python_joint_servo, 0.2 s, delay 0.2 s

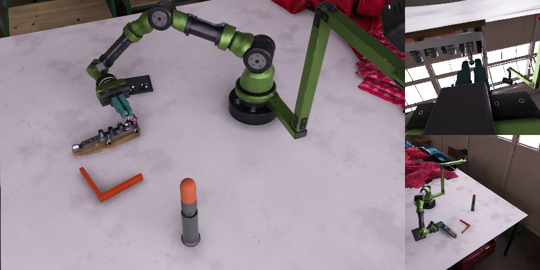R joints 36 68 11 68 -6 136 -15, 416 -54 73, -21 97 -14, -98 -21 -3, 11. Camera 510 875 858, -25 -67 -70, -93 35 -1
arm.servo_j([0.630, 1.195, 0.190, 1.192, -0.108, 2.373, -0.266])
arm.gripper.move(0.011)

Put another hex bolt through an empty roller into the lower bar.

arm.servo_j([0.628, 1.219, 0.186, 1.181, -0.103, 2.360, -0.270])
arm.gripper.move(0.008)
